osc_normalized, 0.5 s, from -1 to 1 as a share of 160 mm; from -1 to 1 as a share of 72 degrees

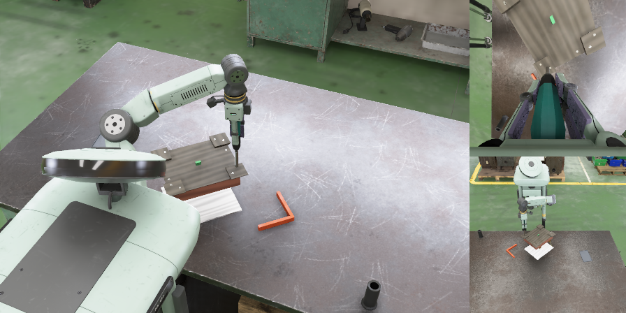R 692 -61 337, 0 -1 -100, 97 25 0, 27. Base. Camera -470 -560 1448, 67 29 -69, 39 -92 -1

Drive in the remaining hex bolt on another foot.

[0.047, 0.014, -0.021, 0.000, 0.000, 0.000, 0.99, 0.000, 0.000, 0.000]
